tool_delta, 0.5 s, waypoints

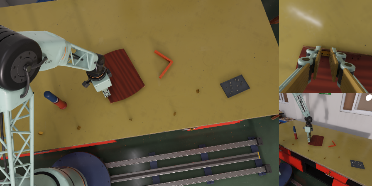R -199 1191 379, 2 100 -7, -46 8 89, 21. Base. Camera 1235, -1 95 30, 100 1 0

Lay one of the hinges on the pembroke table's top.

R499501502496499501479 B500500500
